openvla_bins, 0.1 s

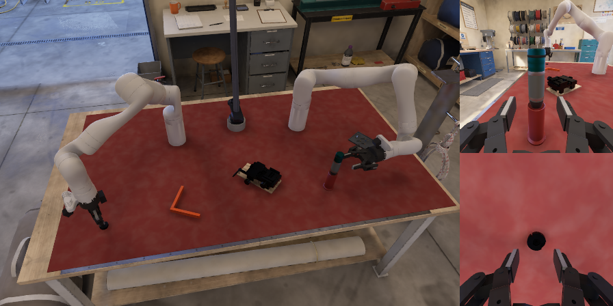R -517 251 1190, 0 70 71, -54 -60 59, 50. L 523 35 1297, -94 24 -24, -34 -67 66, 58. Camera 1093, 0 -70 -71

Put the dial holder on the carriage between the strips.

128 135 135 128 126 126 149 128 128 128 128 128 128 174
